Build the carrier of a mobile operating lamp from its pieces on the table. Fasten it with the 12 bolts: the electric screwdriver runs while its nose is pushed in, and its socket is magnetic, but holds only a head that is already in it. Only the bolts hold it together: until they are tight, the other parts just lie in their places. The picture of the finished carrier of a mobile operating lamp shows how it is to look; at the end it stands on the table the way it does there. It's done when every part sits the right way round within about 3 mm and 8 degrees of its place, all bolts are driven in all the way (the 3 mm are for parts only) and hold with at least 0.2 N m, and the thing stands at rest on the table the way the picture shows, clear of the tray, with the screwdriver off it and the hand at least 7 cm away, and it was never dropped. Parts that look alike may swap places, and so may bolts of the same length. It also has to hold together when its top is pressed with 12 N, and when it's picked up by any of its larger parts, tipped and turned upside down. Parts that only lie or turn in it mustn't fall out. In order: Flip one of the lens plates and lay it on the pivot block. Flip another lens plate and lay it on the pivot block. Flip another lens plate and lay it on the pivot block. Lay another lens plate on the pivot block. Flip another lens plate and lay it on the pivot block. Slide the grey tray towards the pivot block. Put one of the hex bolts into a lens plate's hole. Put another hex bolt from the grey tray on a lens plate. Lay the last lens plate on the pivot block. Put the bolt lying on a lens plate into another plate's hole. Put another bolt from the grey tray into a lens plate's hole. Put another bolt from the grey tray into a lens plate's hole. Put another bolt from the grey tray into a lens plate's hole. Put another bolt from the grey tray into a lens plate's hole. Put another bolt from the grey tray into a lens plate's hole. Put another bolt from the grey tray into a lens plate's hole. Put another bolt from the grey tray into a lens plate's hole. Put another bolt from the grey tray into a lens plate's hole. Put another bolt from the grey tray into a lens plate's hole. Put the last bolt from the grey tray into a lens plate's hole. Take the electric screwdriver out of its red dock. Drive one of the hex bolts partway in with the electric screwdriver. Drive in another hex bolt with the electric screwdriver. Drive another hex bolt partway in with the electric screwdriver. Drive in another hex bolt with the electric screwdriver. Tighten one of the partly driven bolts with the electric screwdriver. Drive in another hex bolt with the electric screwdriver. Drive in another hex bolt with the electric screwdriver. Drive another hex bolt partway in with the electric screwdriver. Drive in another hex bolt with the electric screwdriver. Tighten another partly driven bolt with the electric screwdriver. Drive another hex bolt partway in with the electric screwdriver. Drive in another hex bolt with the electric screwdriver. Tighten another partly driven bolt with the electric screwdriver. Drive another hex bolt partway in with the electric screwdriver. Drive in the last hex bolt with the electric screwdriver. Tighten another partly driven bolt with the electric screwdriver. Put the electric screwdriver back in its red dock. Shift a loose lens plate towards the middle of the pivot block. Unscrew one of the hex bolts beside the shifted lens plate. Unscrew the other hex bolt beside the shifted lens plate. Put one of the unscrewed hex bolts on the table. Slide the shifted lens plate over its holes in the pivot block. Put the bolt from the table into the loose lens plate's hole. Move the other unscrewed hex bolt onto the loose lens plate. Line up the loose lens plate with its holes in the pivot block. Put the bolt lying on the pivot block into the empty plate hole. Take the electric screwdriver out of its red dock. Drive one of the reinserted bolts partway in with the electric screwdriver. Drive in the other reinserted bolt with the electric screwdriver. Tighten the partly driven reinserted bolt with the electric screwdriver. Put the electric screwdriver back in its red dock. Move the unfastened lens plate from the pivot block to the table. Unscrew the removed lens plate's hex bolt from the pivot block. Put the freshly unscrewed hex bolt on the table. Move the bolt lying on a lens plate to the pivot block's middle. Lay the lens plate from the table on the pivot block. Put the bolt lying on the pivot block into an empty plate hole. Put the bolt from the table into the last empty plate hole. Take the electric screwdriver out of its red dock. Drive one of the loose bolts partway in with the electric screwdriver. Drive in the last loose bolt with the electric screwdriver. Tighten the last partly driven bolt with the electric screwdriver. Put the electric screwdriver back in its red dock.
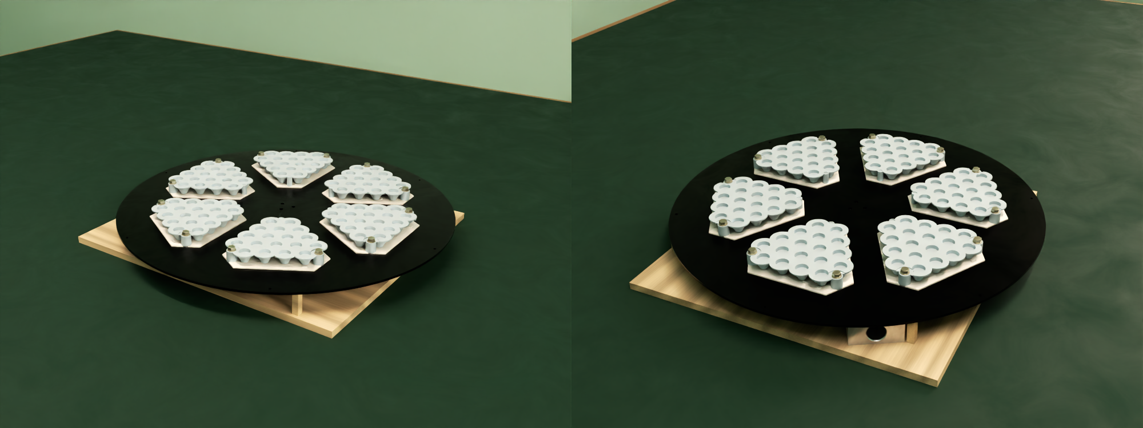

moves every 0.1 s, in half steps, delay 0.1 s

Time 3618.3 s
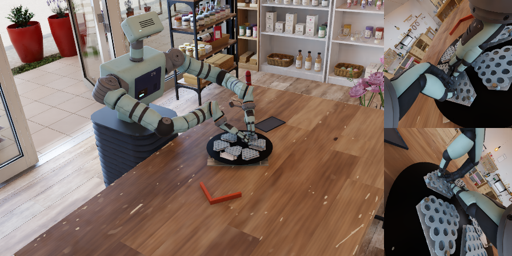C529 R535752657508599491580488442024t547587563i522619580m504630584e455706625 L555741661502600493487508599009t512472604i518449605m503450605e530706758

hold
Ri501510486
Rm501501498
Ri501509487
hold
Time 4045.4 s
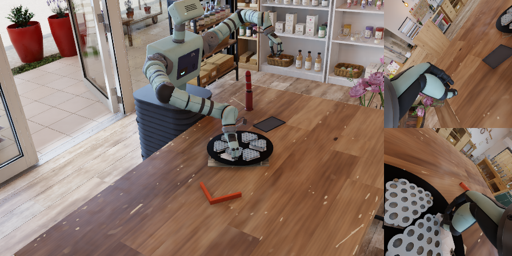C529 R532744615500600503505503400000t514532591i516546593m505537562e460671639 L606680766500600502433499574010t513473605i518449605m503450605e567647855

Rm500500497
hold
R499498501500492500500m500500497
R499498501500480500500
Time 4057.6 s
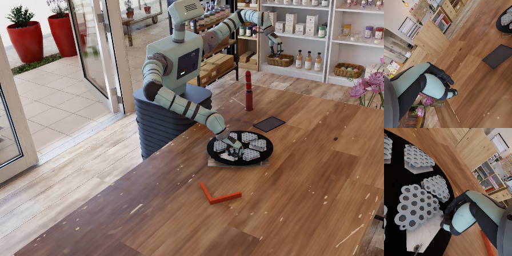C529 R531744616497600501594503467000t514531591i516545592m505538554e447668637 L606680766500600502433499574010t513473605i518449605m503450605e567647855

R497500500501446499500
R496500501501446499500
R496500499500446500500
R497500500500446500500
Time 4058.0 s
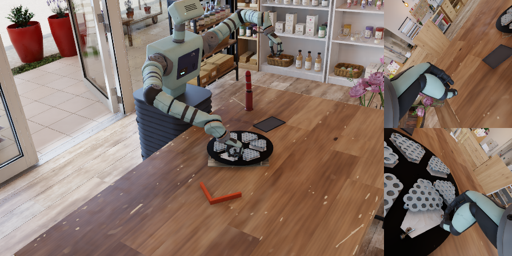C529 R530744616498600500600502507000t514531590i516545592m505538554e447675637 L606680766500600502433499574010t513473605i518449605m503450605e567647855

R497500500501446499500
R497498500501446499500
R496498501500454500500t501505498
R496500501499466501500
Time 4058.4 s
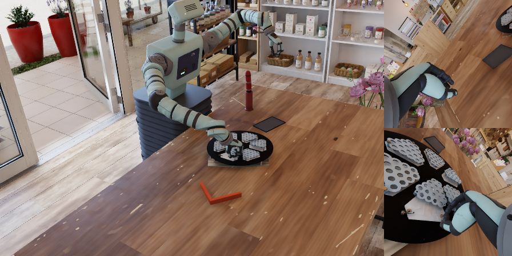C529 R530744615498600499589502546000t514531590i516545592m505538554e454681639 L606680766500600502433499574010t513473605i518449605m503450605e567647855

R496500501500480500500
R496500501500492500500
hold
hold
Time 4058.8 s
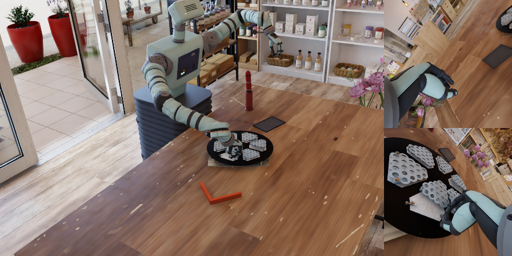C529 R530744615499600499582502557000t514531591i516545592m505538554e457682640 L606680766500600502433499574010t513473605i518449605m503450605e567647855

hold
hold
hold
Rt501503499i500497499
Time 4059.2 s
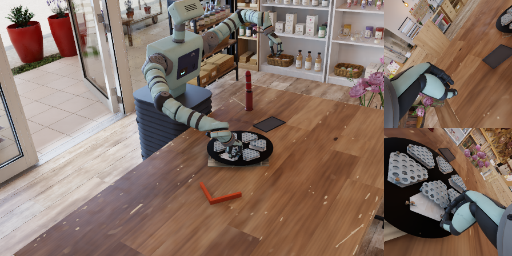C529 R530744615498600499582502557000t514531591i516545592m505538554e457682640 L606680766500600502433499574010t513473605i518449605m503450605e567647855

Rt500501500i500499500
Rt500499500i500501500
Rt500498500i500502500
Rt500497500i500503500
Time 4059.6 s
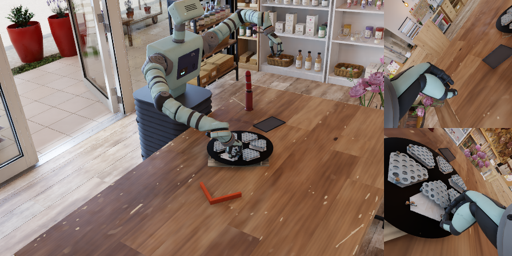C529 R530744615498600499582502557000t514530591i516545592m505538554e457682640 L606680766500600502433499574010t513473605i518449605m503450605e567647855

Rt500497500i500503500
Rt500494500i499509500m500499502
Rt500496500i499507500m500499504
Rm500499506
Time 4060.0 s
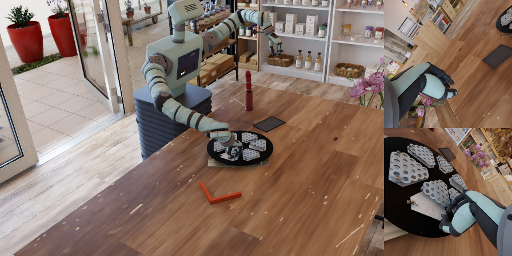C529 R530745615498600499582502557007t514525591i515553592m505537556e456682640 L606680766500600502433499574010t513473605i518449605m503450605e567647855

Rm500500505
Rm500500504
hold
Rm500500502
hold
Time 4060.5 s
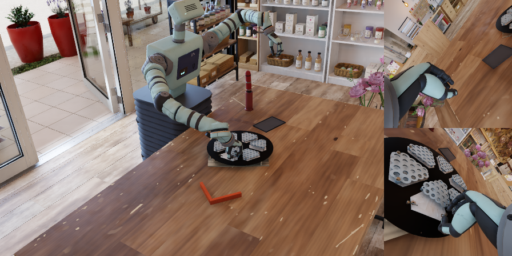C529 R530745615498600499582502557008t514524591i515554592m505536562e456682640 L606680766500600502433499574010t513473605i518449605m503450605e567647855

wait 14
R499496501500506500500
R499496501500522500500
R497498500500542500500e472482491
R496498499500560500500
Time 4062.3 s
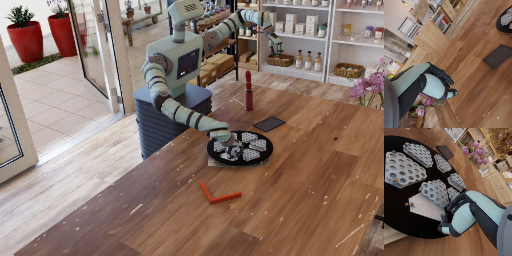C529 R530745615498600499589503546008t514524591i515554592m505536562e452680639 L606680766500600502433499574010t513473605i518449605m503450605e567647855

R497496500500574500500
R499496501500578500500
R496496501500578500500
R496496501499578499500
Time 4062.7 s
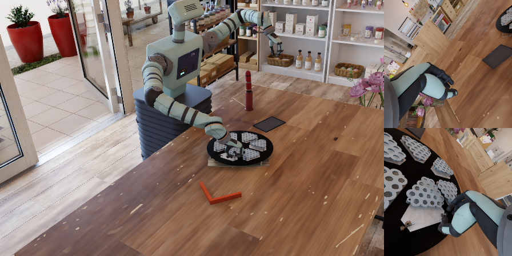C529 R530745615497600500600503492008t514524591i515554592m505537562e446670637 L605680766500600502433499574010t513473605i518449605m503450605e567647855

R497496503499576499500
R497496503501578499500e520480500
R499496499500580500500
R500494500497580500500
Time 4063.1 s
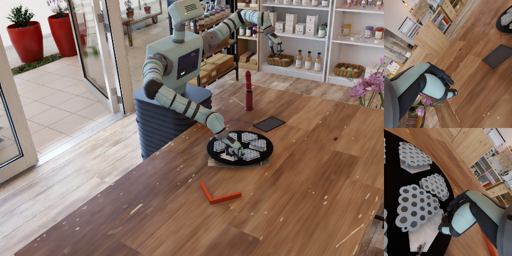C529 R530745616498600503578503438008t514524591i515554592m505537562e449665637 L605680766500600502433499574010t513473605i518449605m503450605e567648855

R500492500497580500500
R499494499499580501500
R499496499499576501500
R497498500499562501500
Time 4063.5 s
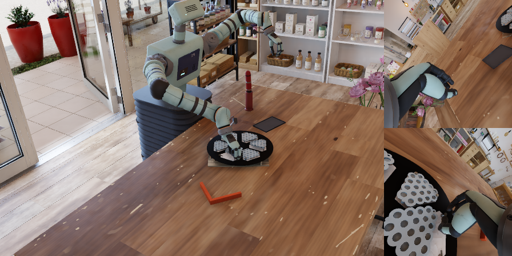C529 R531744616500600503529503404008t514524591i515554592m505537562e458666638 L605680766500600502433499574010t513473605i518449605m503450605e567647855

R499498501499542501500e538500510
R499496501499520501500
hold
hold
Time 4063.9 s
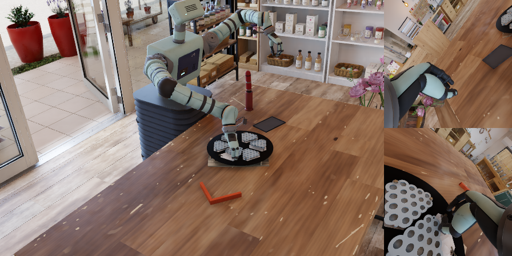C529 R532744615501600502503502400008t514524591i515554592m505537562e462666639 L606680766500600502433499574010t513473605i518449605m503450605e567647855

hold
hold
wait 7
Rt500503500i500497500
R497498503t500505500i500495500
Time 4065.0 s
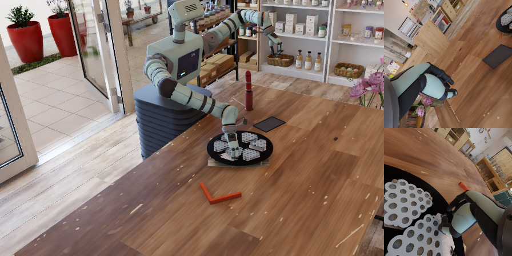C529 R532744615500600502504502400008t514525591i515554592m505536562e463666639 L606680766500600502433499574010t513473605i518449605m503450605e567647855

Ri500495500
R499498501i501494500
Ri501494500
Rt500502500i501494500
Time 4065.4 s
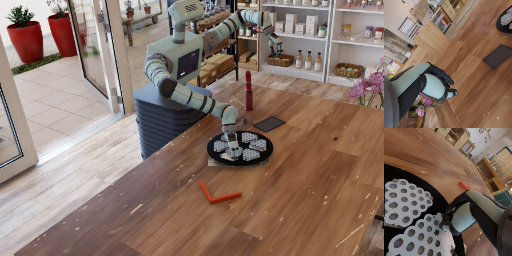C529 R532744616500600502504502400000t514529591i516547592m505536562e463666639 L606680766500600502433499574010t513473605i518449605m503450605e567647855

Rt500503499i500495499
Rt500504499i500500499
Rt500504500
Rt501501499i501497498
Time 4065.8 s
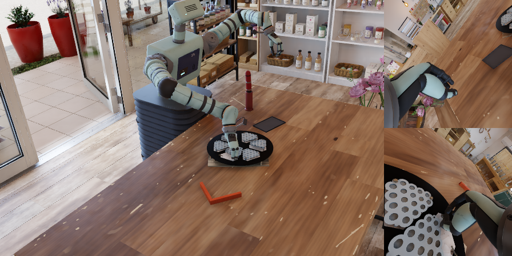C529 R532745616500600502504502400000t514532591i515547593m506537562e463666639 L606680766500600502433499574010t513473605i518449605m503450605e567647855

Rt501502498i501493497m500500498
Rm500500497
hold
Rt501504498m500500497
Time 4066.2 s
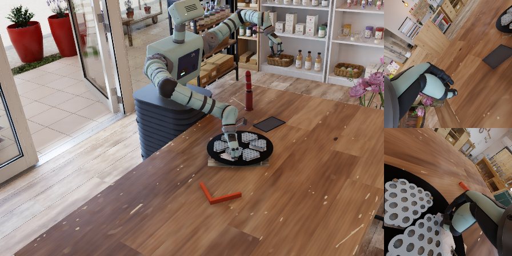C529 R532745615500600502504502400000t514531590i516545592m506537560e463666639 L606680766500600502433499574010t513473605i518449605m503450605e567647855

Rm500500497
R499496504
R499498504m500500497
Rt500503499
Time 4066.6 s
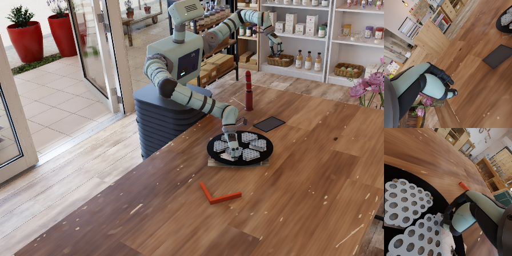C529 R532745616500600502503502400000t515532590i516545593m506537557e463666639 L606680766500600502433499574010t513473605i518449605m503450605e567647855

Rm500500498
R499498504500490500500m500501498
R500498503500476500500
R499498501500464500500
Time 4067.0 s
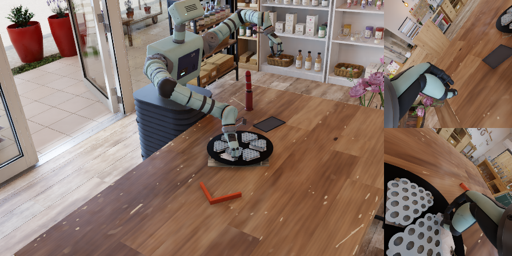C529 R532745616500600502512502401000t514532590i516545593m506537554e461666639 L606680766500600502433499574010t513473605i518449605m503450605e567647855

R497498500500454500500
R497498500501450499500
R497498500501450499500
R497498500500448500500
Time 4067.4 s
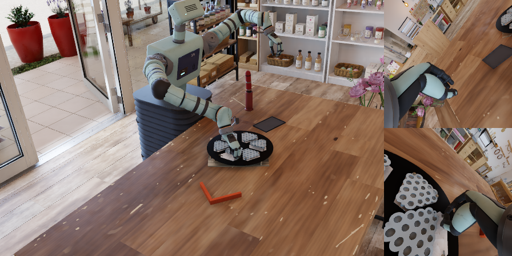C529 R532745616499600502547503412000t514532590i516545593m506538554e454666638 L606680766500600502433499574010t513473605i518449605m503450605e567647855

R497498500500448500500
R497498500499450499500e484494498
R497498500500450497500
R497498500501448499500
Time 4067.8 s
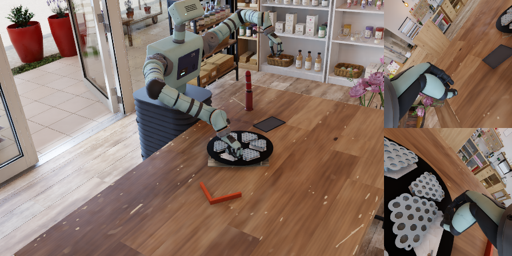C529 R531745616499600502577502436000t514532590i516545592m506538554e449665637 L606680766500600502433499574010t513473605i518449605m503450605e567647855

R497498500501448501500
R497498500500450500500
R497496500499450499500
R496496499500450500500
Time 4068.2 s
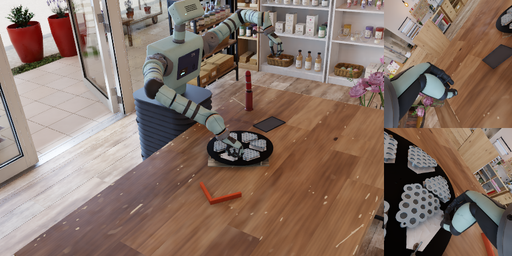C529 R531745616498600501595503470000t514532590i516544592m506538554e448665637 L606680766500600502433499574010t513473605i518449605m503450605e567647855

R496496499501450499500
R497496500501450499500
R497496500500448500500
R499496499500448497500
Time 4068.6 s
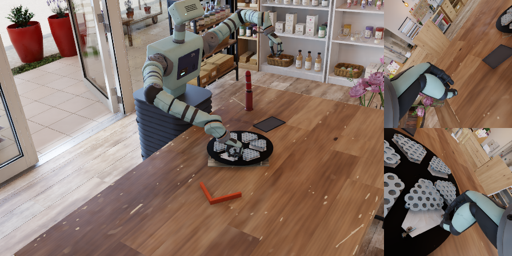C529 R530744616497600500600503509000t515531590i516544593m506538554e447673637 L606680766500600502433499574010t513473605i518449605m503450605e567647855

R499496499500450497500
R499496499500450500500
R500496497500452500500
R500496497500460500500
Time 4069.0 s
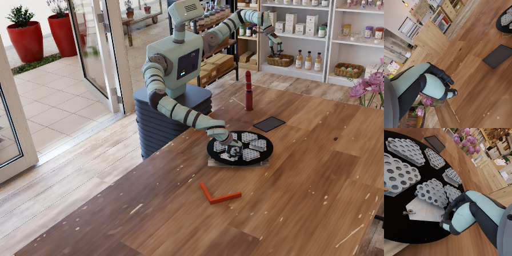C529 R530744615498600499589502545000t515531590i516544593m506538554e453680638 L605680766500600502433499574010t513473605i518449605m503450605e567647855

R499496499500472500500i501495496
R497496500500484500500
hold
hold
